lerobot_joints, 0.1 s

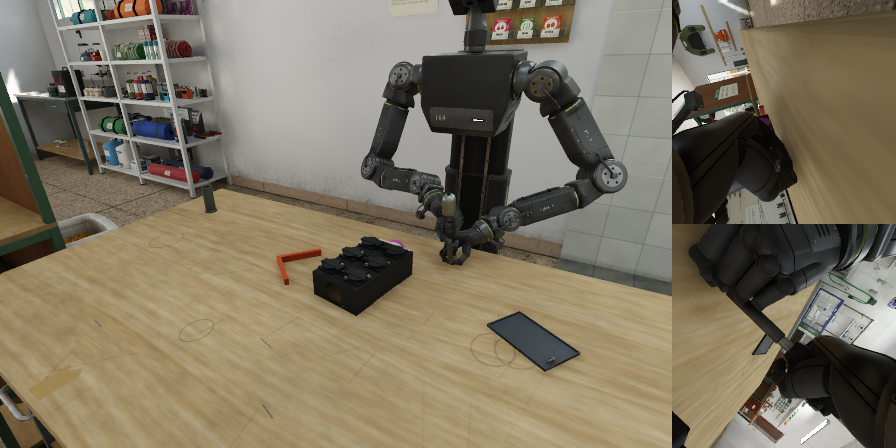R joints 18 14 -57 104 3 -33 -65, 474 106 113, 94 16 -32, -22 97 -14, 0, tips 30 54 86, 16 30 58, 4 26 62, -7 23 59, -18 23 58. L joints -8 39 -41 110 6 -13 -50, 407 103 5, 85 1 -53, -1 100 -1, 0, tips 15 -33 90, 16 -44 91, 6 -38 53, -9 -36 47, -18 -35 42. Torso joints 750. Base. Camera 1338 426 577, -72 -55 -42, -59 81 -5
{"right_j1.pos": 17.7, "right_j2.pos": 13.9, "right_j3.pos": -57.3, "right_j4.pos": 103.8, "right_j5.pos": 3.3, "right_j6.pos": -32.7, "right_j7.pos": -65.1, "right_grip.pos": 0, "right_thumb_x.pos": 29.5, "right_thumb_y.pos": 53.5, "right_thumb_z.pos": 85.9, "right_index_x.pos": 16.5, "right_index_y.pos": 30.4, "right_index_z.pos": 58.4, "right_middle_x.pos": 4.3, "right_middle_y.pos": 26.2, "right_middle_z.pos": 62.0, "right_ring_x.pos": -7.1, "right_ring_y.pos": 22.9, "right_ring_z.pos": 58.9, "right_little_x.pos": -17.7, "right_little_y.pos": 23.0, "right_little_z.pos": 58.0, "left_j1.pos": -7.8, "left_j2.pos": 38.9, "left_j3.pos": -41.0, "left_j4.pos": 110.1, "left_j5.pos": 5.5, "left_j6.pos": -13.0, "left_j7.pos": -50.5, "left_grip.pos": 0, "left_thumb_x.pos": 15.3, "left_thumb_y.pos": -33.2, "left_thumb_z.pos": 90.2, "left_index_x.pos": 15.9, "left_index_y.pos": -44.3, "left_index_z.pos": 90.8, "left_middle_x.pos": 5.5, "left_middle_y.pos": -38.2, "left_middle_z.pos": 52.8, "left_ring_x.pos": -8.9, "left_ring_y.pos": -36.5, "left_ring_z.pos": 46.8, "left_little_x.pos": -18.3, "left_little_y.pos": -35.2, "left_little_z.pos": 42.4, "t1.pos": 749.8, "forward.pos": 0.0, "left.pos": 0.0, "turn_left.pos": 0.0}

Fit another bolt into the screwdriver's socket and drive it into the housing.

{"right_j1.pos": 17.3, "right_j2.pos": 14.2, "right_j3.pos": -57.2, "right_j4.pos": 103.7, "right_j5.pos": 2.8, "right_j6.pos": -32.0, "right_j7.pos": -65.1, "right_grip.pos": 0, "right_thumb_x.pos": 28.8, "right_thumb_y.pos": 55.2, "right_thumb_z.pos": 85.3, "right_index_x.pos": 17.5, "right_index_y.pos": 37.3, "right_index_z.pos": 47.4, "right_middle_x.pos": 4.5, "right_middle_y.pos": 39.3, "right_middle_z.pos": 49.2, "right_ring_x.pos": -8.9, "right_ring_y.pos": 36.9, "right_ring_z.pos": 44.9, "right_little_x.pos": -18.6, "right_little_y.pos": 33.9, "right_little_z.pos": 37.0, "left_j1.pos": -7.7, "left_j2.pos": 39.0, "left_j3.pos": -41.0, "left_j4.pos": 110.2, "left_j5.pos": 5.6, "left_j6.pos": -13.1, "left_j7.pos": -50.5, "left_grip.pos": 0, "left_thumb_x.pos": 15.7, "left_thumb_y.pos": -38.6, "left_thumb_z.pos": 87.0, "left_index_x.pos": 17.0, "left_index_y.pos": -39.0, "left_index_z.pos": 88.2, "left_middle_x.pos": 5.5, "left_middle_y.pos": -38.2, "left_middle_z.pos": 52.8, "left_ring_x.pos": -9.1, "left_ring_y.pos": -36.6, "left_ring_z.pos": 46.7, "left_little_x.pos": -17.9, "left_little_y.pos": -35.3, "left_little_z.pos": 42.4, "t1.pos": 749.7, "forward.pos": 0.0, "left.pos": 0.1, "turn_left.pos": 0.0}
